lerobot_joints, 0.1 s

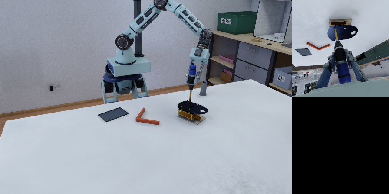R joints -58 41 -24 88 -35 58 109, 571 215 207, 45 -54 -71, 76 65 -1, 34. Torso joints 315. Base. Camera 1581 -430 663, -85 32 -43, 35 93 -1
{"j1.pos": -57.9, "j2.pos": 41.2, "j3.pos": -24.1, "j4.pos": 88.0, "j5.pos": -35.2, "j6.pos": 58.2, "j7.pos": 109.0, "grip.pos": 25, "t1.pos": 314.5, "forward.pos": 0.0, "left.pos": 0.0, "turn_left.pos": 0.0}

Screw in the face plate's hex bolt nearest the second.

{"j1.pos": -58.1, "j2.pos": 41.1, "j3.pos": -24.2, "j4.pos": 88.1, "j5.pos": -35.3, "j6.pos": 58.2, "j7.pos": 109.1, "grip.pos": 14, "t1.pos": 314.6, "forward.pos": 0.0, "left.pos": 0.2, "turn_left.pos": 0.0}
